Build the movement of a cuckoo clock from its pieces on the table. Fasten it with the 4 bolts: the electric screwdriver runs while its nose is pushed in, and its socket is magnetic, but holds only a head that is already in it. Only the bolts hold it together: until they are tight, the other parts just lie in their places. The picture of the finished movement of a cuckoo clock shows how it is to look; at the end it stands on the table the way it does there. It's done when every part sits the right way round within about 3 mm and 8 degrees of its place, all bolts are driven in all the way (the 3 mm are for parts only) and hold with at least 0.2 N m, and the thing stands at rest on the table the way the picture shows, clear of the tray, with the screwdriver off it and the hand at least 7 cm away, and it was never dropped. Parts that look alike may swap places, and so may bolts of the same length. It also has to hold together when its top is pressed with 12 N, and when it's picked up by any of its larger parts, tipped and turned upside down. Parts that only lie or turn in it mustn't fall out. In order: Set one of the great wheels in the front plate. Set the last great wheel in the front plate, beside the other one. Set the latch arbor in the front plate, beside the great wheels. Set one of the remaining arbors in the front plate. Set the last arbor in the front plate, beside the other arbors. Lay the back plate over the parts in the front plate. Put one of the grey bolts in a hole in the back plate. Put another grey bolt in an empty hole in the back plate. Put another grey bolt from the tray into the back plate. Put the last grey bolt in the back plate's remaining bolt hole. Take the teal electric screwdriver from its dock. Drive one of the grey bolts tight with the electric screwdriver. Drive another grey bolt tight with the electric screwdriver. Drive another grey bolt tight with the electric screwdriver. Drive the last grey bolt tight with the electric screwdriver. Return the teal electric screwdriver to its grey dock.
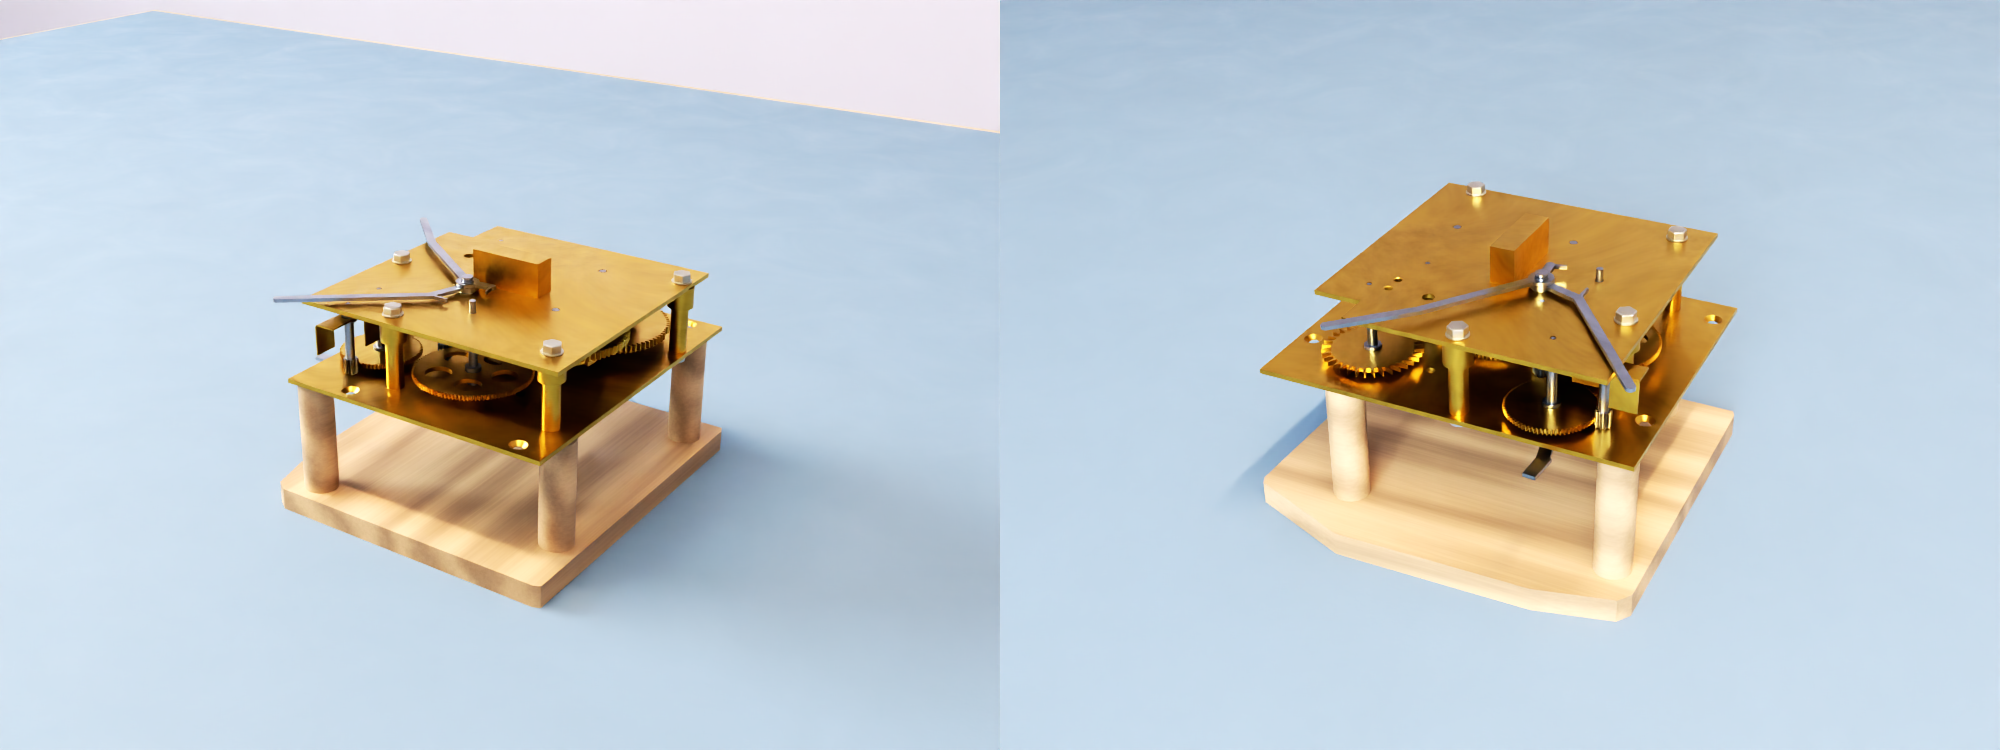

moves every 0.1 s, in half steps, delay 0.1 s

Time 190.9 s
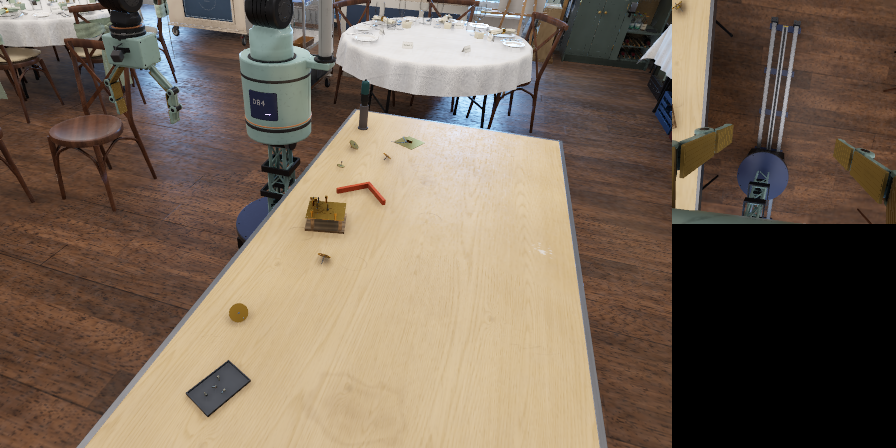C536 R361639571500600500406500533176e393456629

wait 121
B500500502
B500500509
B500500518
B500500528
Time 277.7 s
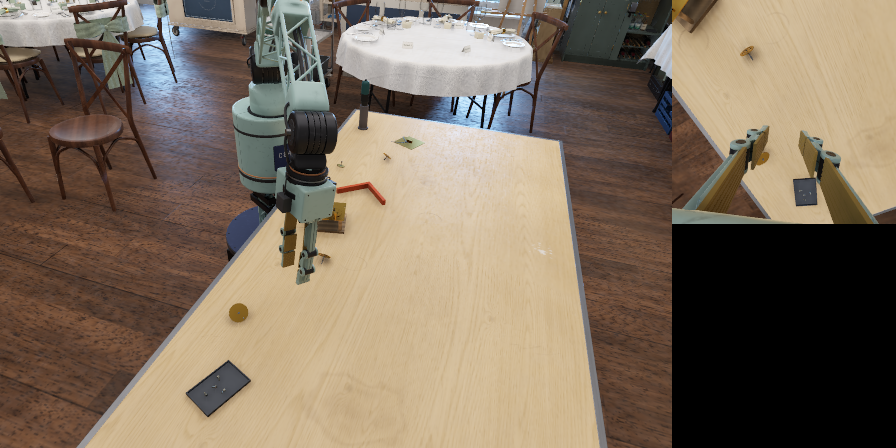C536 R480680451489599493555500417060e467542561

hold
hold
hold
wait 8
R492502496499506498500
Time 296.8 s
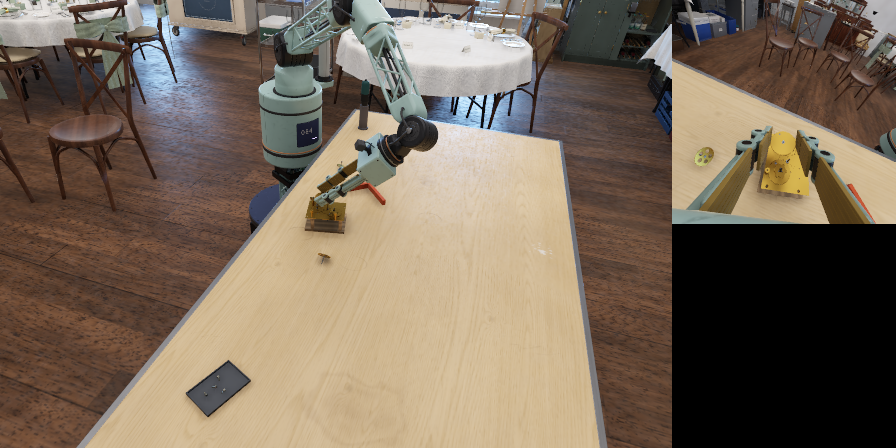C536 R495681537428567518510484598047e516563613

R495530504
R497534503
R500530500499500498500
R500524500
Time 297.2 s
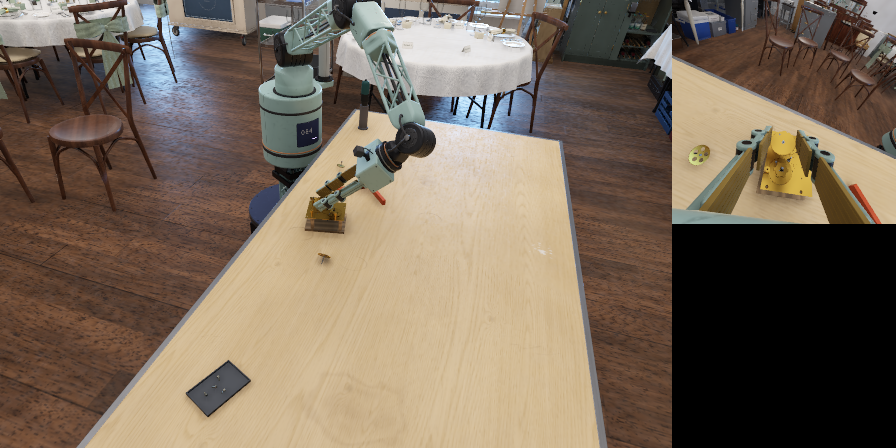C536 R494688538427566519510484598047e517567612

R501514502
hold
hold
R500500500
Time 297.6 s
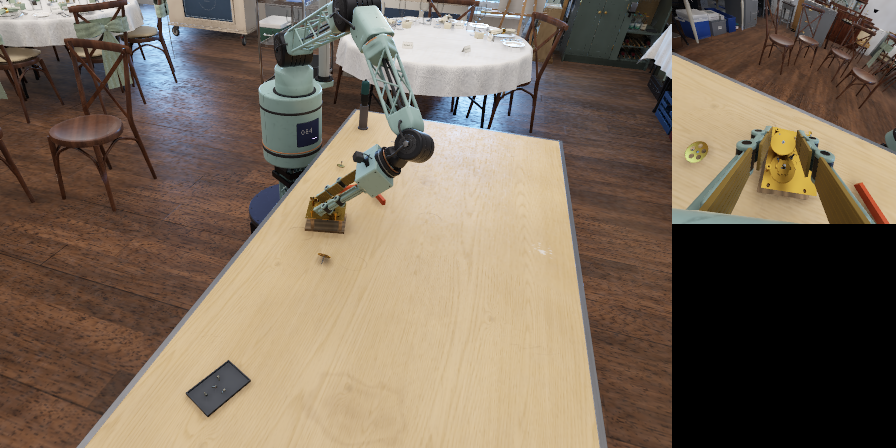C536 R494691538428567518510485598047e517567612

hold
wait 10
R500500500499500498500
hold
hold
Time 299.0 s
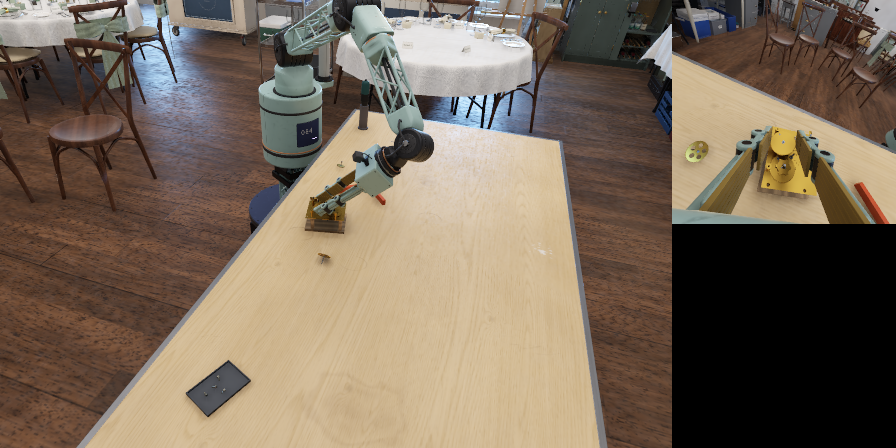C536 R494691538428567518510485598047e516566612

hold
hold
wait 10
R500506500
R500512500
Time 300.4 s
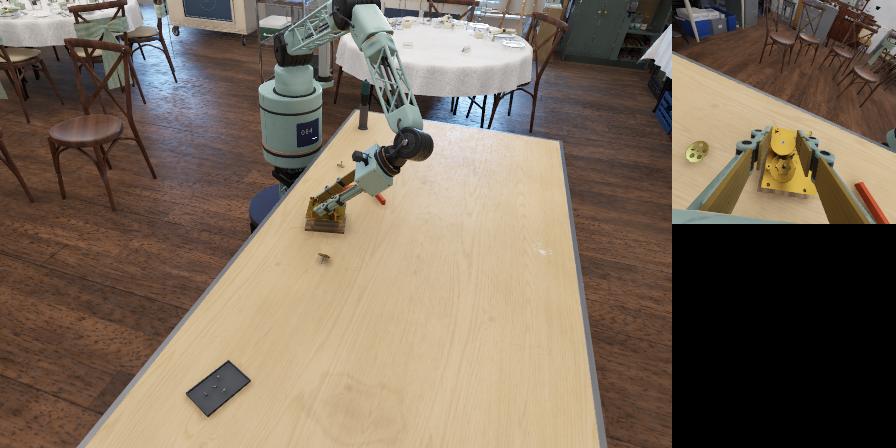C536 R494691538429568518510485598047e516566612

R500514500
hold
hold
hold
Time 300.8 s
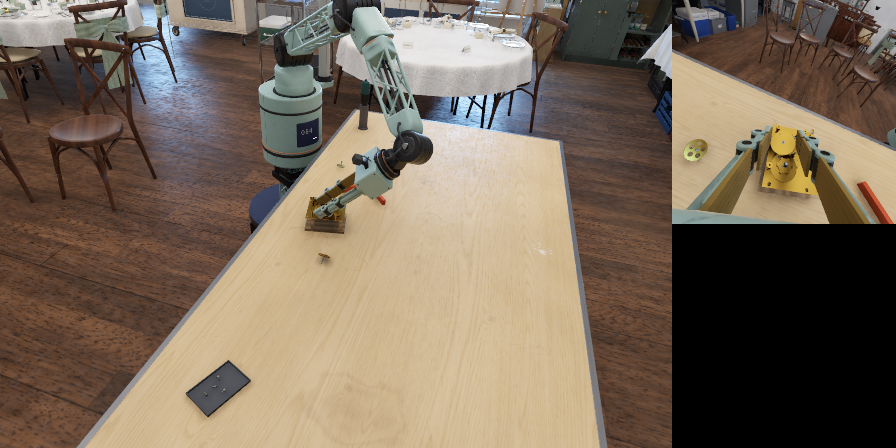C536 R494693538428567518510485598047e517568611

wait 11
R500502500
hold
hold
hold
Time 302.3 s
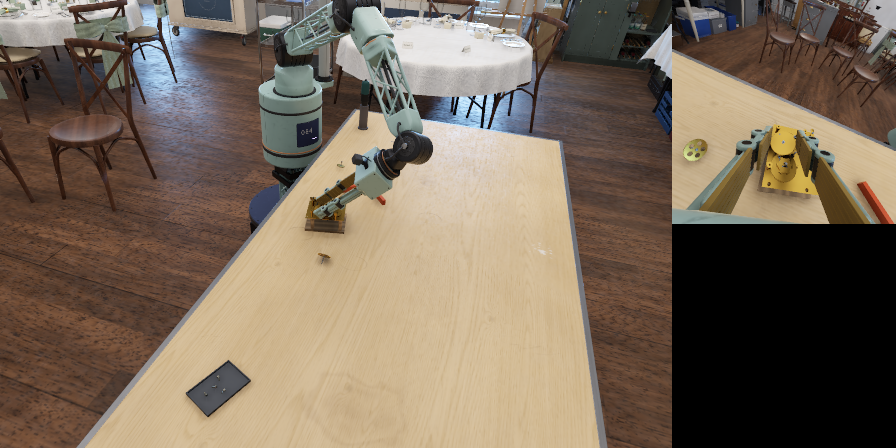C536 R494693538428568518510485598047e517568611

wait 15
R500500500500500500515
R500500500500500500505
hold
hold
hold
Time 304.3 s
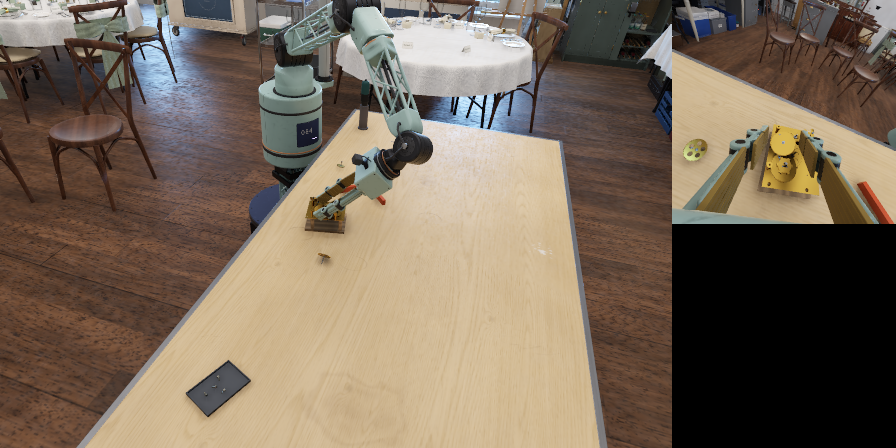C536 R494693538428568518510485598053e517568611

hold
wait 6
R500494500
R500488500
R500486500
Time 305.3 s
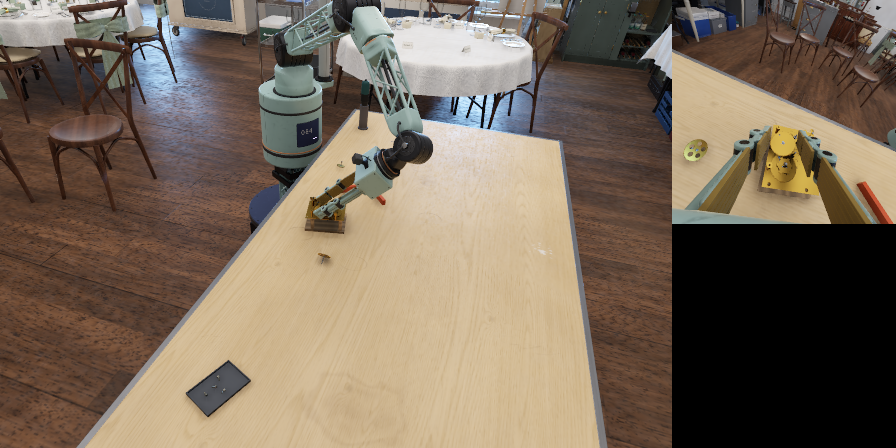C536 R494692538428568518510485598052e516567612

R500492500
hold
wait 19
R500498500
R500484500497500497500
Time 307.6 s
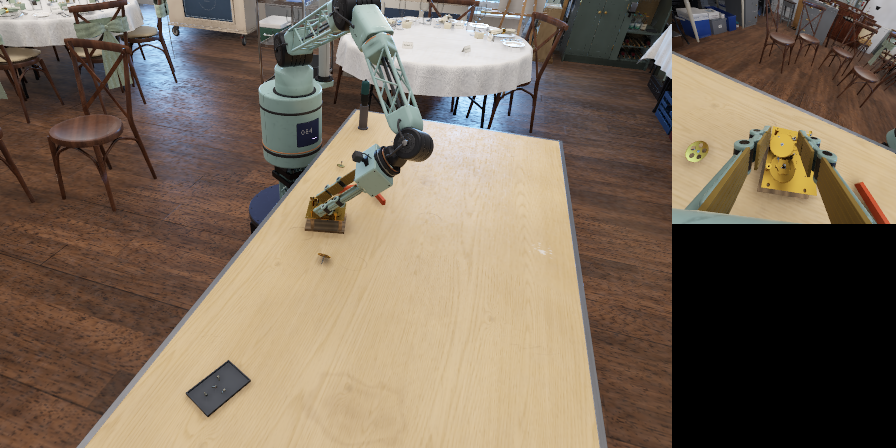C536 R494691538428568518510485598052e516566612

R500466500496500493500
R497456503493504480500
R494460502487506466460
R485464504484508456460
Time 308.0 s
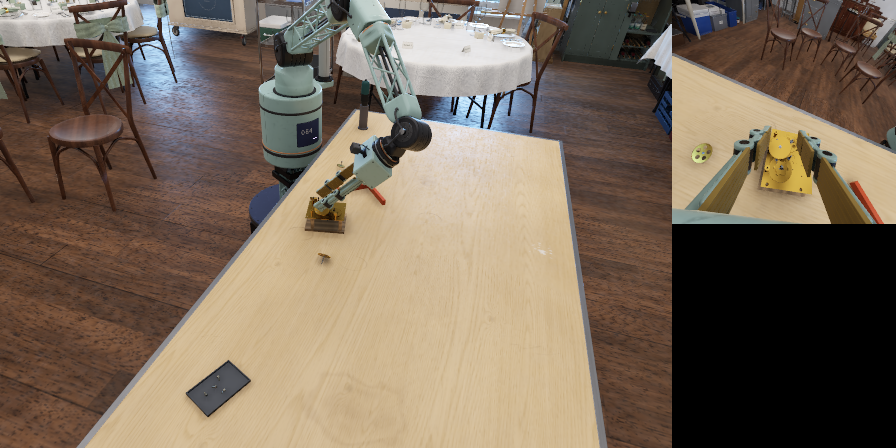C536 R494684538435575516510488599052e510552617

R480472507483510449460
R469486510482512442500
R466496513483512439472
R468506511484512438500
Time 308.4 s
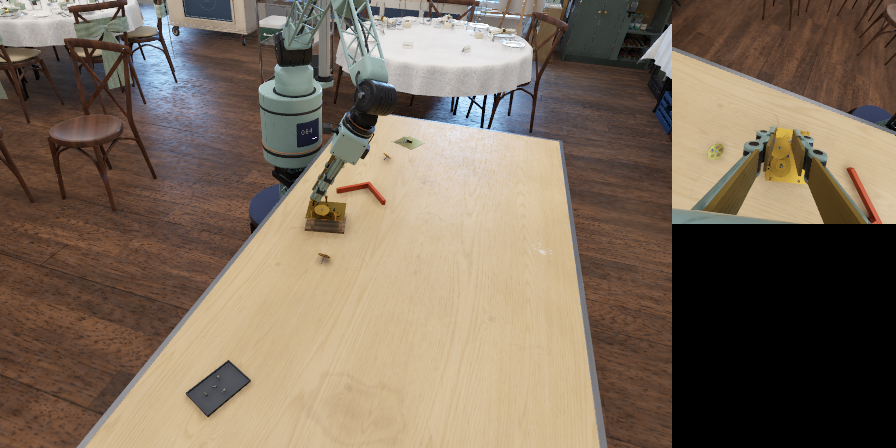C536 R489680540466594508514497599017e489529627

R474518509487512441500
R477528506488512448500
R484532503490510456500
R492524499494506471500
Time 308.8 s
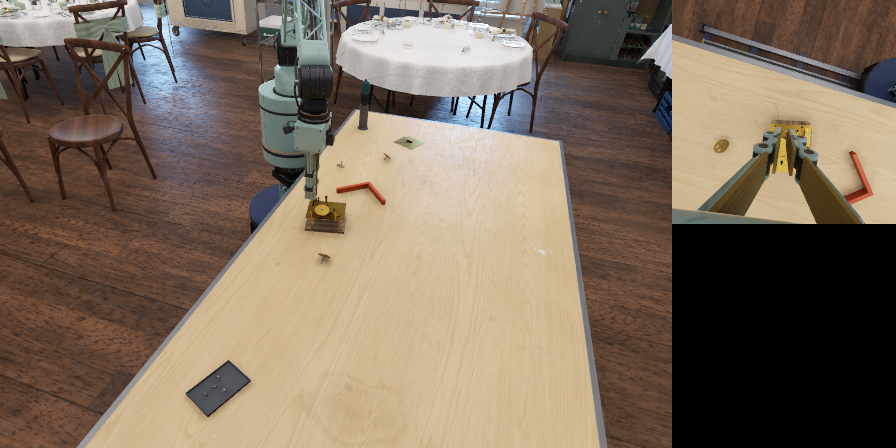C536 R485685543503600499521500598010e469522631

R496510498
hold
hold
hold
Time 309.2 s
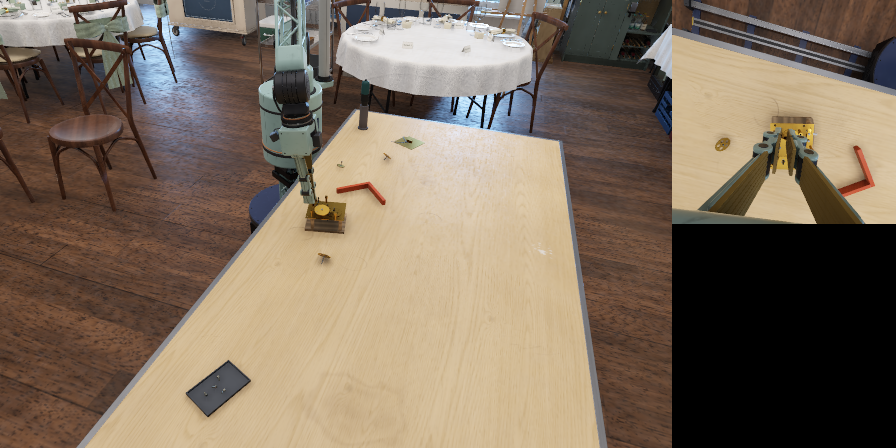C536 R484687542512599497523500597011e466522630

hold
hold
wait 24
R504502499501492502500
R515508496503480503500
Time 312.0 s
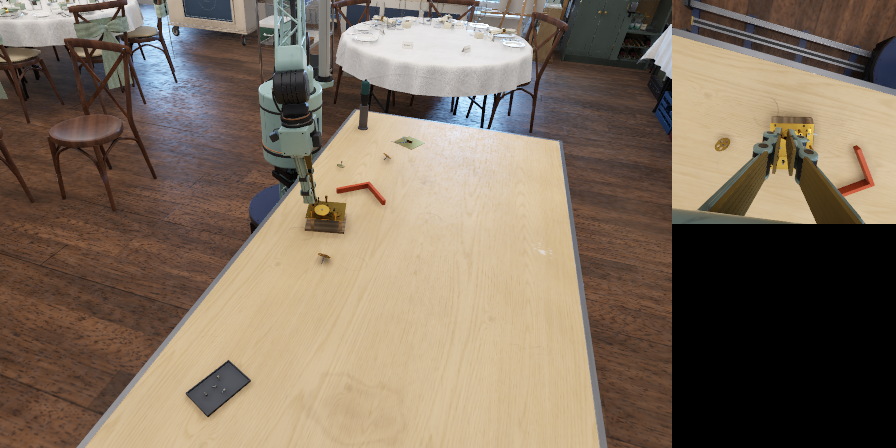C536 R484687542512599498521499598010e467523630

R525514489507466505500
R531514487511456509500
R531516487512450511500
R528514487512448511500
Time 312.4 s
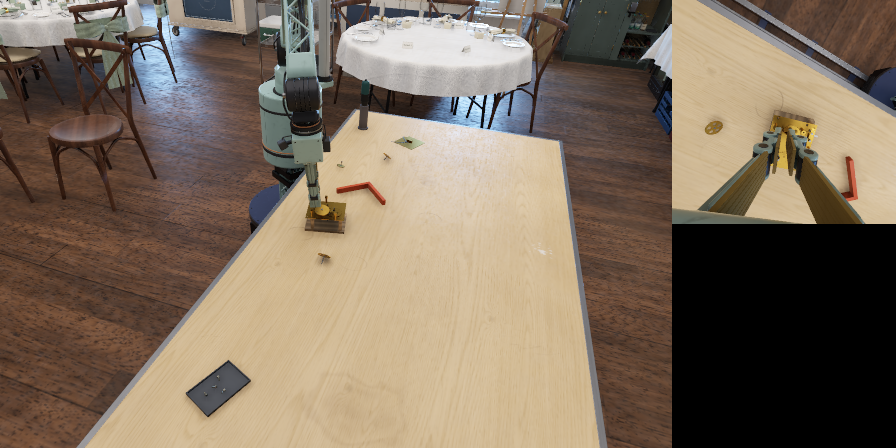C536 R490690540506600508490493599010e473530623

R521514488512452511500
R516510492511464509500
R510506494505478506500
R503502497503490503500
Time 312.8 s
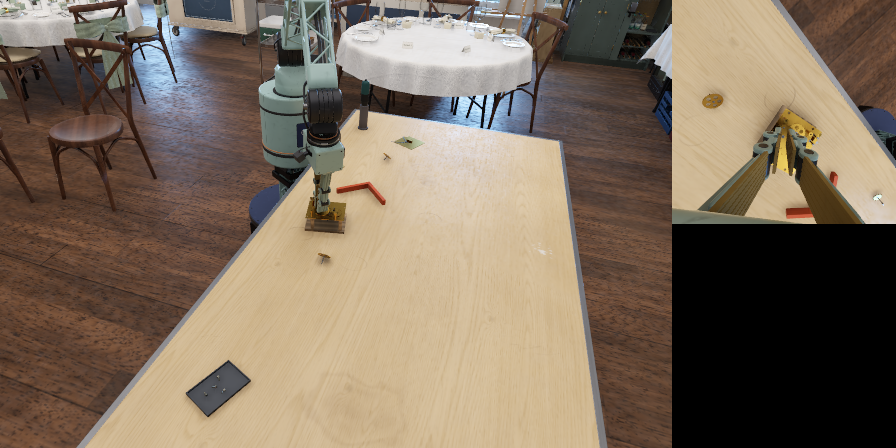C536 R493692538496599515464484592010e480539618

hold
hold
hold
hold
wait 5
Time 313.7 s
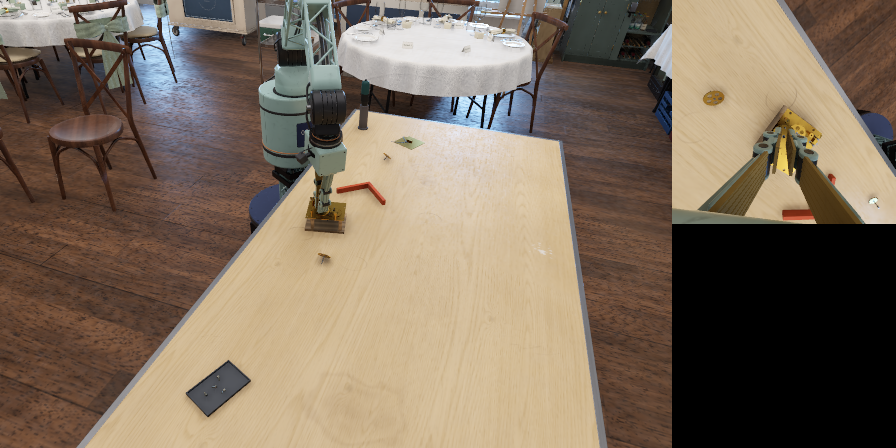C536 R493692538495599516463484591010e480539618

hold
R500504500
R500508500
R500508500
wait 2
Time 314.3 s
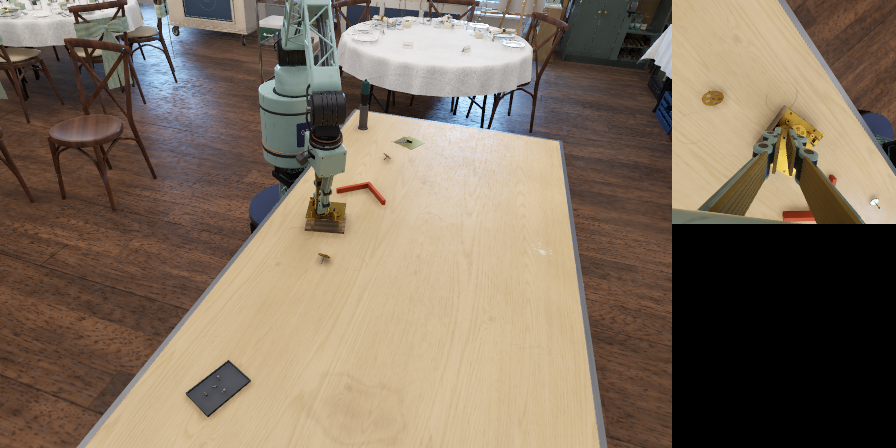C536 R493693538495599516463484591011e480539617

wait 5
R501502502497500500500
R501502504490500501500
R501504507486504502500
R499504506487514500500
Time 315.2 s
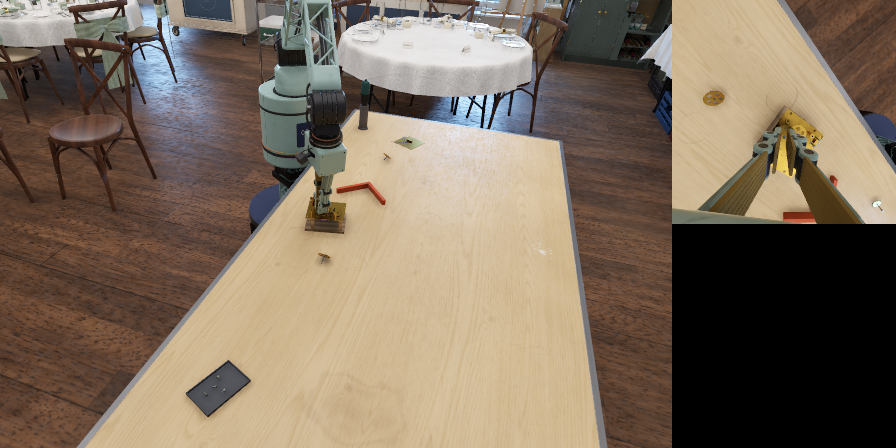C536 R493693538495599511463488592011e481535621

R500504503491524502500
R501504502497532503500
R500504500500536503500
R499504498501536502500
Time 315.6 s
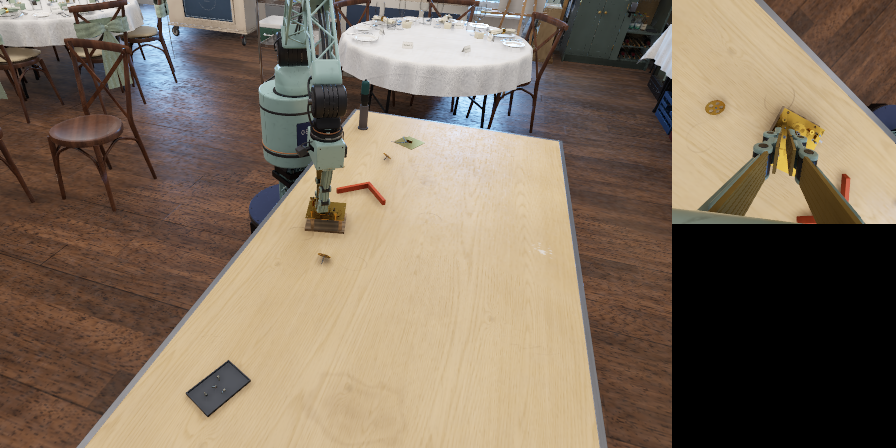C536 R494693539495600506481494598010e481533623

R500504500501538502500
R500504500498538501500
R500504500497538503500
R500504500498538501500
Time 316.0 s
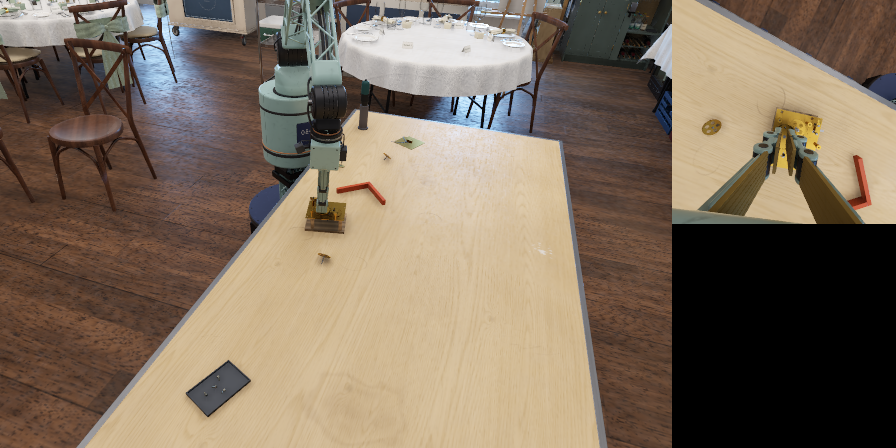C536 R494693539495600506510494599010e481533623

R500504500500536503500
R499506498500536503500
R500504500498538501500
R499504498498538501500
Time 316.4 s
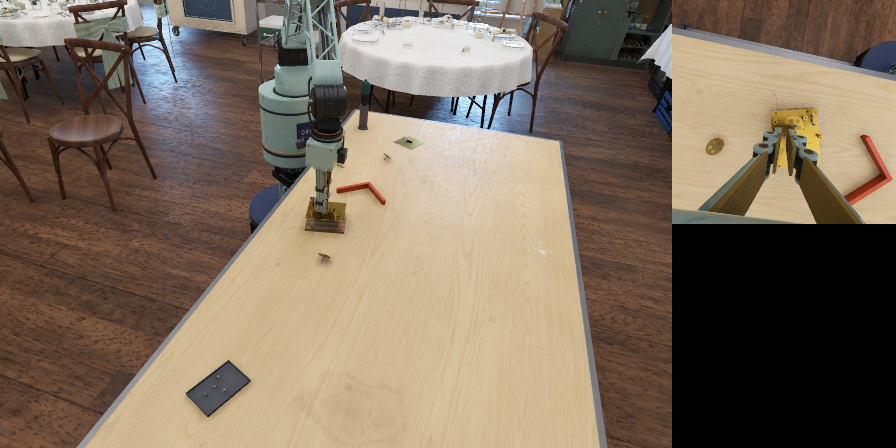C536 R494693539495600507537496593010e481533622

R500504500498538501500
R500504500500536503500
R498504501496530501500
R497504503491518495500
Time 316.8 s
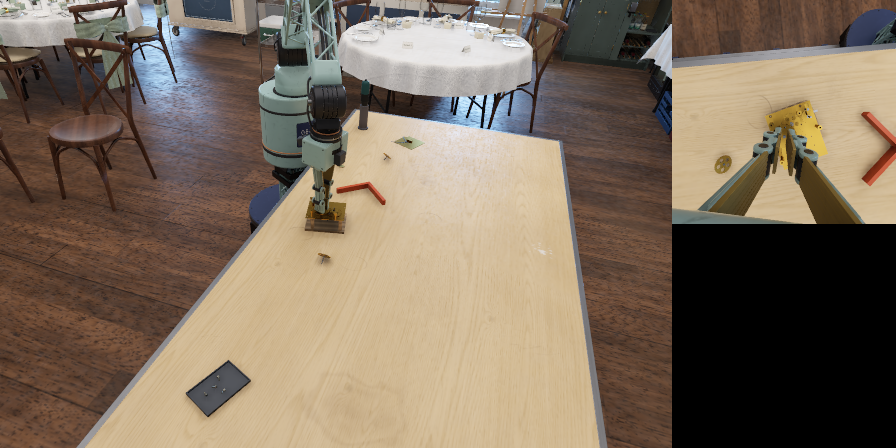C536 R494693539495600507561497580010e481532623

R495504504488506492500
hold
R500504500499500498500
hold
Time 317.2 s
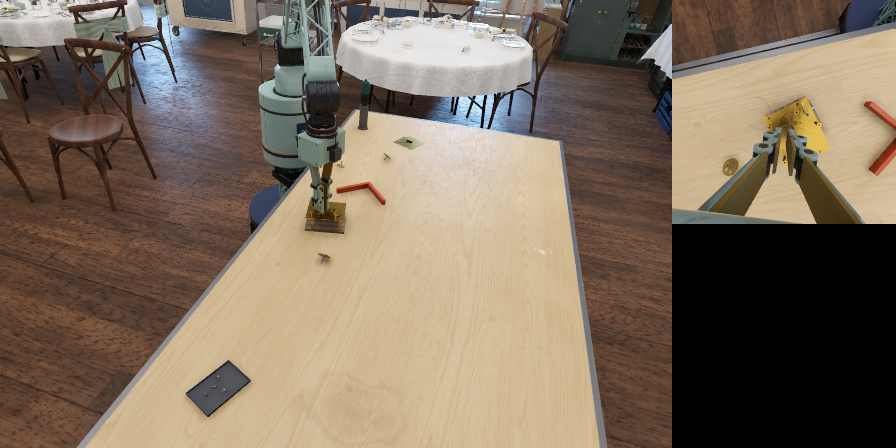C536 R494693539499600500564500576010e478529626

hold
hold
hold
hold
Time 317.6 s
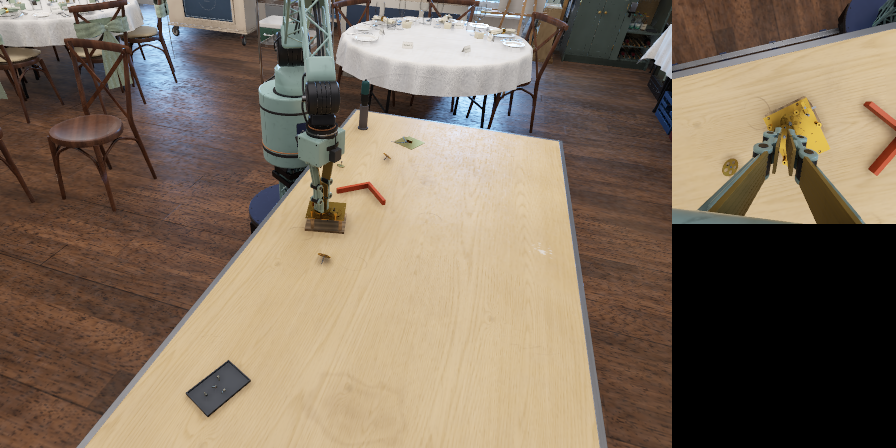C536 R494693539499600501565500576010e478529625

R500502500
R500500500
R500496500
R500494500
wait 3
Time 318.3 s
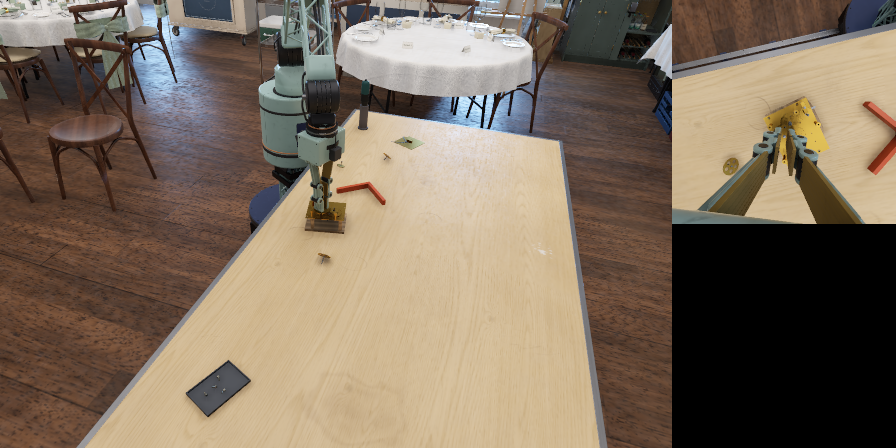C536 R494692539500600500564500576011e478528626

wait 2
R498494501
R494484505499500498500
R486476512495500494500
R474480522490500488500
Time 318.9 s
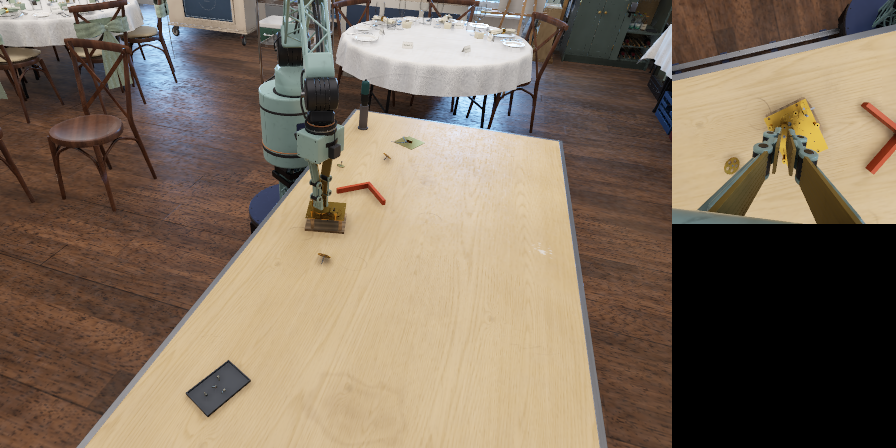C536 R492690541501600499564500577010e477525628

R466486525488500486500
R470492523491500489500
R480494517496500493500
R491498508499500496500
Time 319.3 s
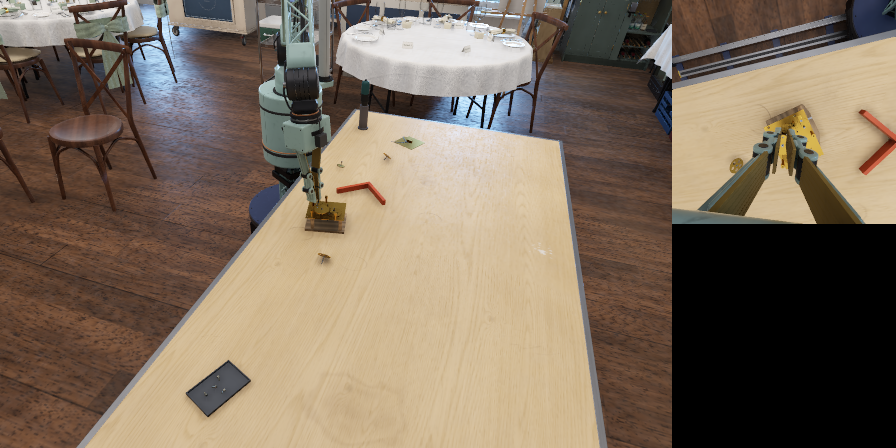C536 R487687546509599492564500577010e469518634

hold
R500502500
hold
hold
